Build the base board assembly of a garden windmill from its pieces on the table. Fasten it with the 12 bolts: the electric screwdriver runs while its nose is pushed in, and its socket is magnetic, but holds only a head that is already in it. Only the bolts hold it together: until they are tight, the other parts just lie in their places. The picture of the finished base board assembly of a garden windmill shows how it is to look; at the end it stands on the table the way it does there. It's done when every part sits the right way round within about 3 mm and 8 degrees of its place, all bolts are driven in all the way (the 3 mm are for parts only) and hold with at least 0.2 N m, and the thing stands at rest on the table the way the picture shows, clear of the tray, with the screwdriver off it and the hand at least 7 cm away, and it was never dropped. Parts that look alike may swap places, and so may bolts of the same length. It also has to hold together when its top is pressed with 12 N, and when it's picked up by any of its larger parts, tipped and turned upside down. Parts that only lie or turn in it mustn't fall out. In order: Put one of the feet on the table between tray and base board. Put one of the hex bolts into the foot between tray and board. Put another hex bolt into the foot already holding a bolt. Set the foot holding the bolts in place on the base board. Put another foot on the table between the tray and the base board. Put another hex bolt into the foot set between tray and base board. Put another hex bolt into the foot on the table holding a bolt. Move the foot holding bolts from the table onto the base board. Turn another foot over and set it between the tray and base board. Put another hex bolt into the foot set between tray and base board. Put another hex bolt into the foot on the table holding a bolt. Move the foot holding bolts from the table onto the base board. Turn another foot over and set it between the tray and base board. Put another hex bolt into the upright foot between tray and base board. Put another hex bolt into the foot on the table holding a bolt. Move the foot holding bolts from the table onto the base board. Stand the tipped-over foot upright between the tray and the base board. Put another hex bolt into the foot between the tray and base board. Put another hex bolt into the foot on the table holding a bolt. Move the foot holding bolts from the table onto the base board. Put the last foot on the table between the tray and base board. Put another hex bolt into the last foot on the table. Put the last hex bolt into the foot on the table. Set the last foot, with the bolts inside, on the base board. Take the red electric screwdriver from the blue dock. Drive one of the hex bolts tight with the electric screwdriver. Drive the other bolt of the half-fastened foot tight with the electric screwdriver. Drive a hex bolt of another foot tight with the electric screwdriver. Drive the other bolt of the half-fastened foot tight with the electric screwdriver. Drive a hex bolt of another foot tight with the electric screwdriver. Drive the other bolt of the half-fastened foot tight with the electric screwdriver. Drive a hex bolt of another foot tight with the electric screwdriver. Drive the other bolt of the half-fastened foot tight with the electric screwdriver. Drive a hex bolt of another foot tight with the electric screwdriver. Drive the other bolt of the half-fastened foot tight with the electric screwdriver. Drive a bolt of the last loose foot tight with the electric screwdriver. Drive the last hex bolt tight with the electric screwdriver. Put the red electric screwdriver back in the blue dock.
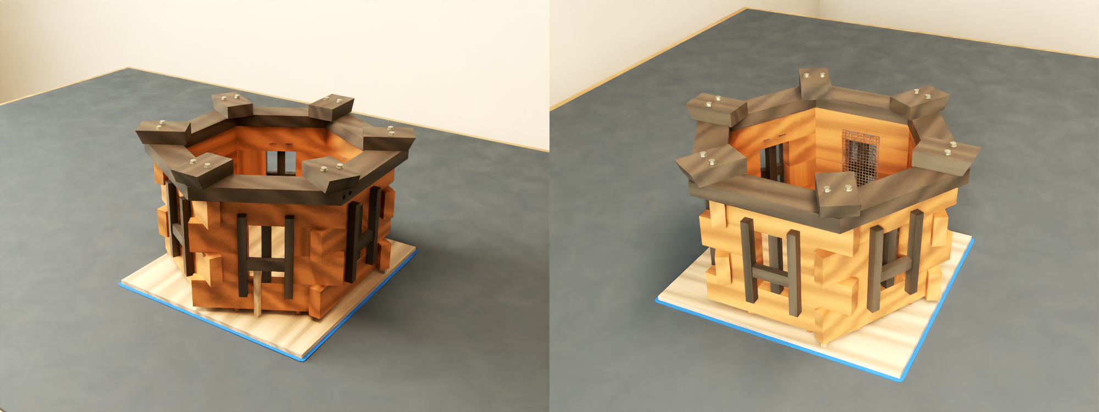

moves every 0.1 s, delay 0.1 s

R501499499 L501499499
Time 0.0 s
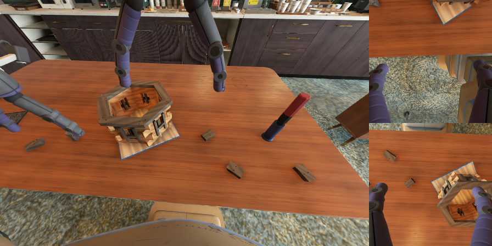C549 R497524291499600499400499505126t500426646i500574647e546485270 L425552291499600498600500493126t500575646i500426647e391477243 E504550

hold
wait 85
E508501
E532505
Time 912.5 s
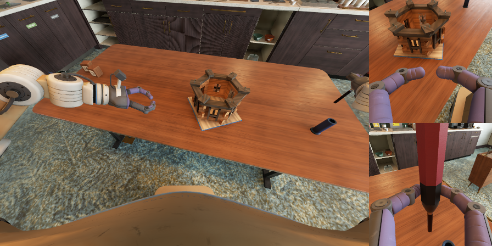C555 R674569356570521569571497429023t500480645i500519646e642536253 L473581333578552535541500409015t500516630i500485630e379565275 E500555

R472480541500492501500
R471480541500492500500
R471480541500492500500
R470481540500492501500
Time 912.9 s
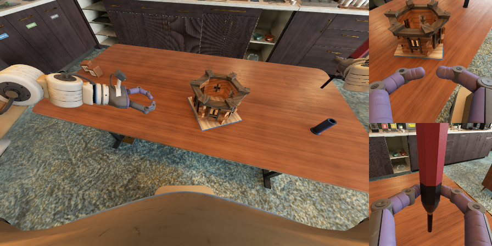C555 R661561376560522577579497439023t500480645i500519646e636533266 L473581333578552535541500409015t500516630i500485630e379565275 E500555

R470483536500492501500
R466484535501491500500
R464486532501491500500
R459487530500490500500
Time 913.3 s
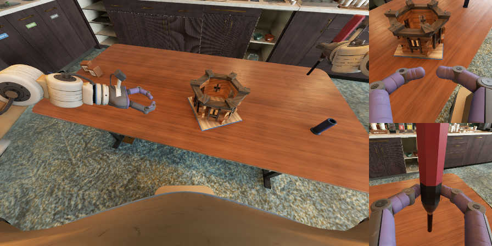C555 R650556390552522583585498447023t500480645i500520646e630531277 L473581333578552535541500409015t500516630i500485630e379565275 E500555

R455489526500490500500
R453493521501490500500
R451496517501491500500
R449499513500491500500e483497516
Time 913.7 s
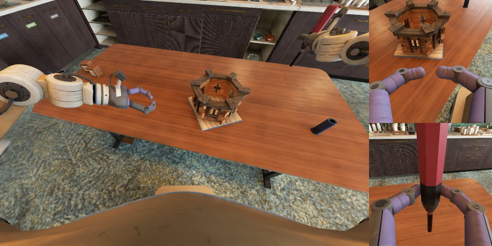C555 R631554401540522589591499460023t500480645i500520646e623530284 L473581333578552535541500409015t500516630i500485630e379565275 E500555

R447502509500490501500 Le501501502
R449504504501491501500e486500512
R450509500500491500500
R449504499501491500500
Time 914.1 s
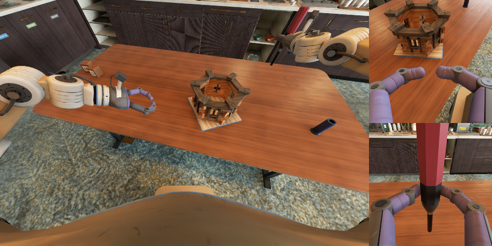C555 R610555405528522594596499472023t500480645i500519646e618529289 L473580333578552535541500409015t500516630i500485630e379565275 E500555

R449508495501492500500
R450509494501492500500
R449509495500492500500
R453508496500493500500
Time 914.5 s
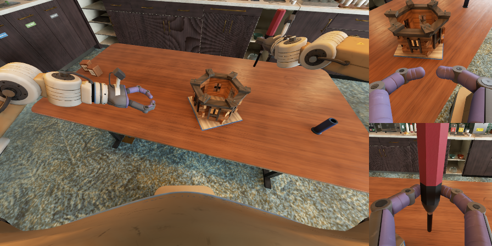C555 R589559404516521596599500483023t500480645i500519646e614530292 L473580333578552535541500409015t500516630i500485630e380565275 E500555

R456507496501493500500
R468505497501495500500
R481502498500497500500
R492499498500498501500
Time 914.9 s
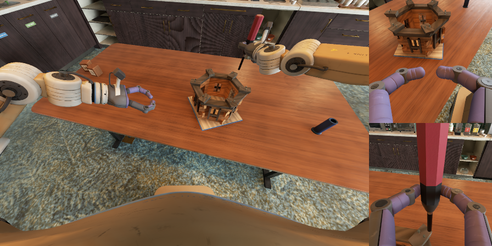C555 R573562403509521597600499491023t500480645i500519646e609532295 L473580333578552535541500409015t500516630i500485630e380565275 E500555

hold
R500498498
hold
hold
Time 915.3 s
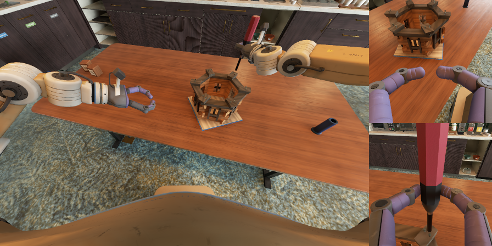C555 R571562403507521598600500493023t500480645i500519646e609532295 L473580333578552535541500409015t500516630i500485630e380565275 E500555

hold
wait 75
R501500498
R501504496
R501506496e497499502
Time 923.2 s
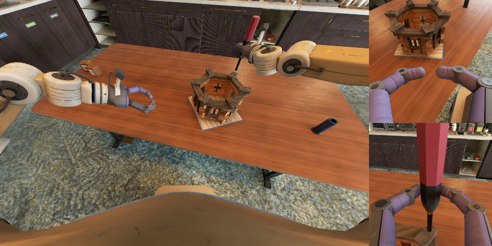C555 R572564403507521598600500493023t500480645i500519646e609532295 L473580333578552535541500409015t500516630i500485630e380565275 E500555

R500505497
R500502498
hold
hold
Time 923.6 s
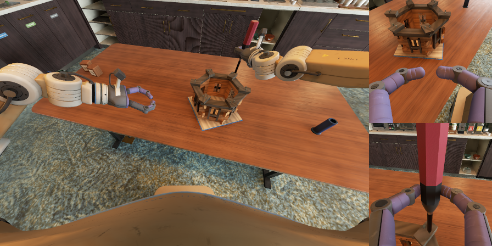C555 R572566402507521598600500493023t500480645i500519646e609532295 L473581333578552535541500409015t500516630i500485630e380565275 E500555

R500498498
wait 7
R499498498
R499499498
hold
R501499499
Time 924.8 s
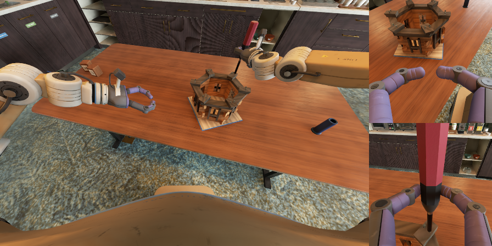C555 R572567402507521598600500493023t500480645i500519646e609532295 L473581333578552535541500409015t500516630i500485630e380565275 E500555

R501499499
Ri500462478
hold
hold
hold
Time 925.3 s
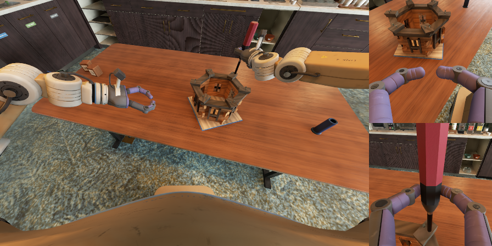C555 R572567402507521598600500493023t500480645i500519646e609532295 L473581333578552535541500409015t500516630i500485630e380565275 E500555

R500498498
hold
R500499499
R499502499
R499504499
R499505499
R500507499i500462479
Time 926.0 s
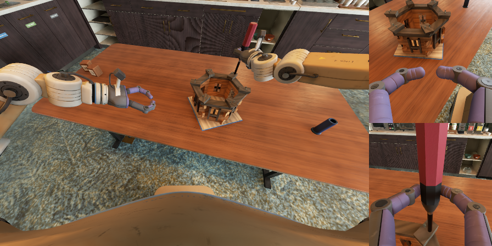C555 R571568403507520598600501492023t500480645i500519646e608533296 L473580333578552535541500409015t500516630i500485630e380565275 E500555

hold
hold
hold
hold
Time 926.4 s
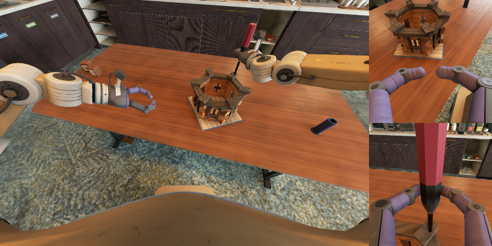C555 R571569403507520598600501492023t500480645i500519646e608534297 L473581333578552535541500409015t500516630i500485630e380565276 E500555

hold
hold
Re496499502
R501505498
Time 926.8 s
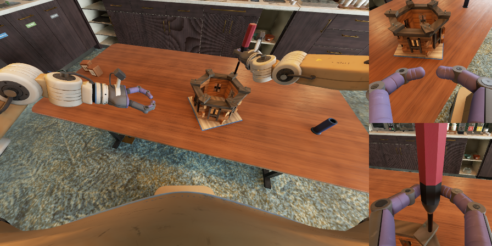C555 R571569403507520598600501492023t500480645i500519646e608533297 L473581333578552535541500409015t500516630i500485630e380565276 E500555

hold
R500505498
hold
R500505498
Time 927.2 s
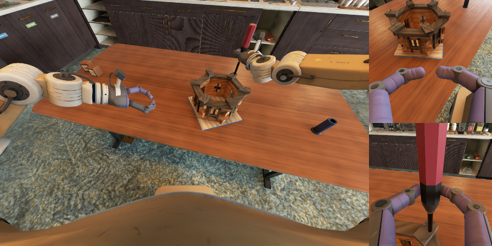C555 R571569403507520598600501493023t500480645i500519646e608533297 L473581333578552535541500409015t500516630i500485630e380565276 E500555

hold
R501505498
hold
R501505498
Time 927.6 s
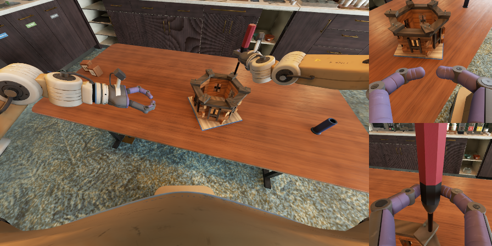C555 R571569403507520598600501492023t500480645i500519646e608533297 L473581333578552535541500409015t500516630i500485630e380565276 E500555

hold
hold
R500505498
hold
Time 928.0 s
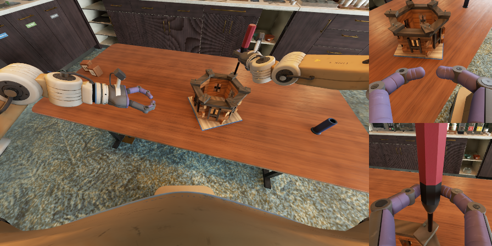C555 R571569403507520598600501492023t500480645i500519646e608533297 L473581333578552535541500409015t500516630i500485630e380565276 E500555

R501505498
hold
R501505498
hold
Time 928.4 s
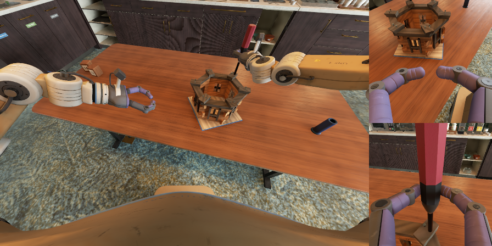C555 R571569403507520598600501492023t500480645i500519646e608533297 L473581333578552535541500409015t500516630i500485630e380565276 E500555

hold
hold
R500505498
hold
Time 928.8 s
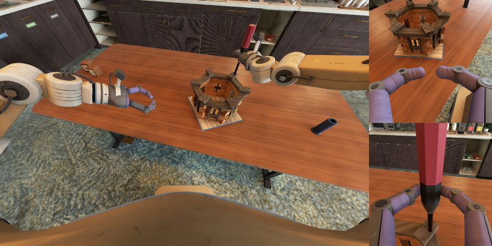C555 R571570403507520598600501492023t500480645i500519646e607533297 L473581333578552535541500409015t500516630i500485630e380565276 E500555

R501505498
hold
R501505498
hold
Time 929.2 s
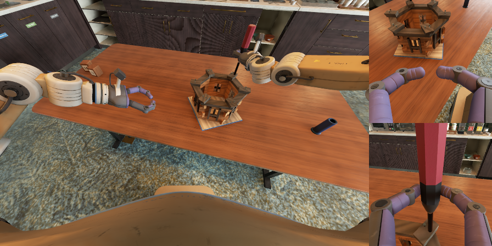C555 R571570403507520598600501492023t500480645i500519646e607533297 L473581333578552535541500409015t500516630i500485630e380565276 E500555

hold
hold
R500505497
hold
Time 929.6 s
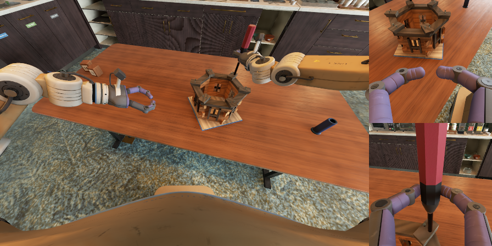C555 R571570403507520598600501492023t500480645i500519646e607533297 L473581333578552535541500409015t500516630i500485630e380565276 E500555

R501505498
hold
hold
R500506498
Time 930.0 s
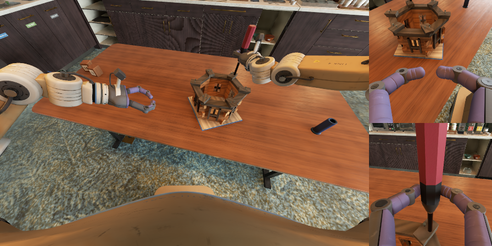C555 R571570403507520598600501492023t500480645i500519646e607533297 L473581333578552535541500409015t500516630i500485630e380565276 E500555

hold
hold
hold
hold
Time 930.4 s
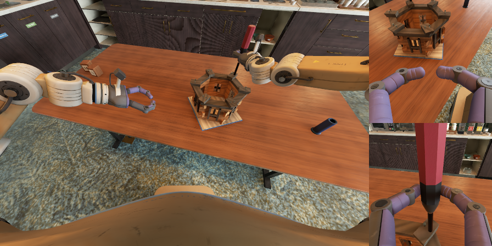C555 R571570403507520598600501492023t500480645i500519646e607534297 L473581333578552535541500409015t500516630i500485630e380565276 E500555

R501505498
hold
hold
hold
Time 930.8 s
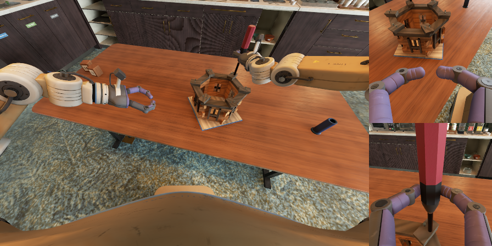C555 R571570403507520598600501492023t500480645i500519646e607534297 L473581333578552535541500409015t500516630i500485630e380565276 E500555

R501506498
hold
hold
R500505498
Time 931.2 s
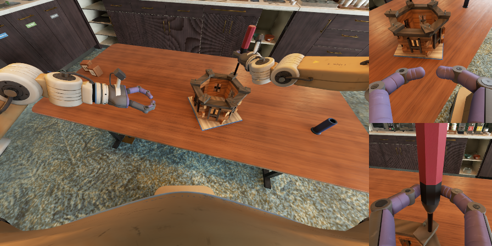C555 R572570403507520598600501492023t500480645i500519646e607534297 L473581333578552535541500409015t500516630i500485630e380565276 E500555

hold
hold
R501506498
hold
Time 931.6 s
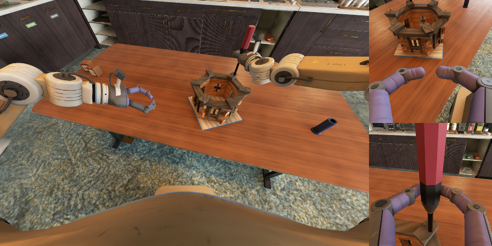C555 R571570403507520598600501492023t500480645i500519646e607534297 L473581333578552535541500409015t500516630i500485630e380565276 E500555

hold
hold
Rt500523490i500460476
R502505498t500520492i500457475
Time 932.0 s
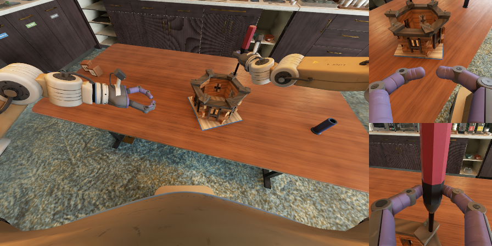C555 R571571403507520598600501493023t500483644i500522648e608534297 L473581333578552535541500409015t500516630i500485630e380565276 E500555

Rt500523491i500460477
Rt500525489
R501506498t500526488i500462479
hold
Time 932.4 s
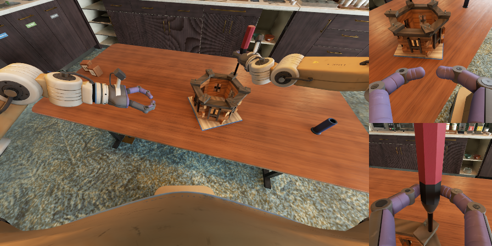C555 R571571403507520598600501493023t500480646i500519646e607534297 L473581333578552535541500409015t500516630i500485630e380565276 E500555

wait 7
Ri500463479
hold
hold
hold
hold
hold
R501502498
R500498498
R500492498
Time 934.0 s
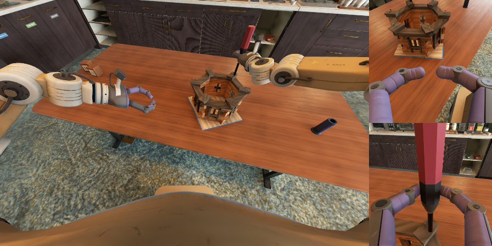C555 R571570403507520598600501493023t500480646i500519646e607533297 L473581333578552535541500409015t500516630i500485630e380565276 E500555

R500487499
R497483502501500499500
R494479505
R492485506501500499500
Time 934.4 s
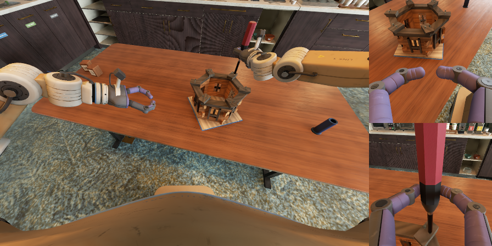C555 R570566404507520598600500493023t500480646i500519646e606531297 L473580333578552535541500409015t500516630i500485630e380565275 E500555

R493492505501500499500
R495496503i500463480
R499498500501500500500
hold
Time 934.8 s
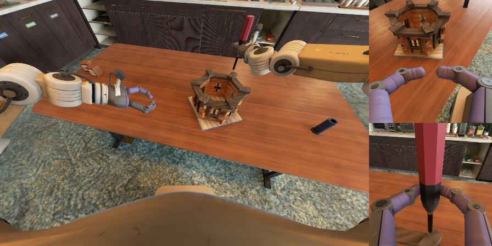C555 R568563406507519598600499493023t500480646i500519646e604531298 L473581333578552535541500409015t500516630i500485630e380565275 E500555

hold
R500498498
hold
hold
